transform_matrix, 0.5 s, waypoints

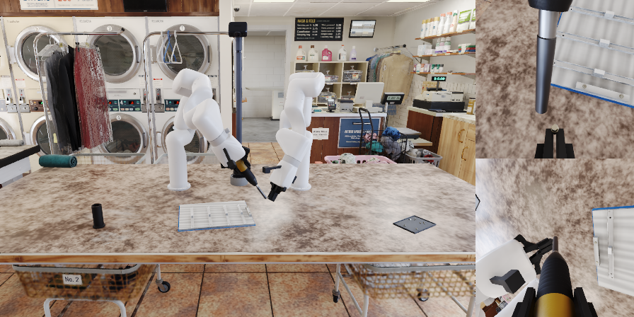R 492 10 251, -26 56 -79, -8 -82 -56, 36. L 439 143 107, 22 -47 -85, -91 -42 0, 2. Camera 1715 -6 627, -96 0 -27, 0 100 0
right matrix: 0.962 -0.080 -0.259 0.492 0.083 -0.824 0.560 0.010 -0.258 -0.561 -0.787 0.251; gripper: 0.036
left matrix: 0.357 -0.907 0.223 0.439 -0.773 -0.421 -0.474 0.143 0.524 -0.003 -0.852 0.107; gripper: 0.002

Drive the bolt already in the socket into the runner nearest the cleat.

right matrix: 0.962 -0.080 -0.260 0.492 0.084 -0.823 0.562 0.010 -0.259 -0.563 -0.785 0.252; gripper: 0.001
left matrix: 0.364 -0.905 0.220 0.439 -0.772 -0.425 -0.472 0.143 0.521 0.001 -0.853 0.107; gripper: 0.000
